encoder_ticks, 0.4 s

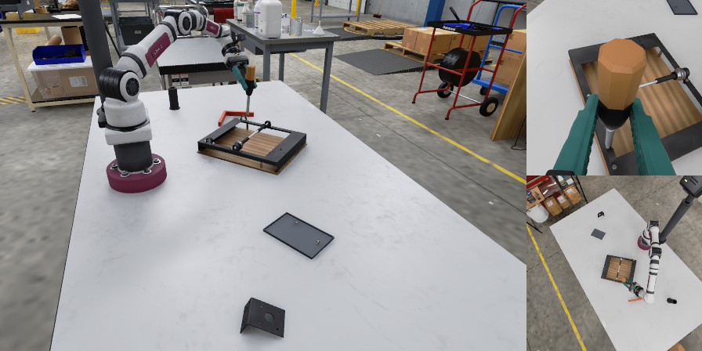R joints -47 61 50 -85 122 -99, 427 219 188, 21 -75 -62, -95 -30 4, 30. Camera 53 -998 575, 29 81 -52, 94 -33 1
1513,2737,2619,1081,3441,918,30

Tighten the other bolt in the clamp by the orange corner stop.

1512,2749,2620,1089,3429,935,1
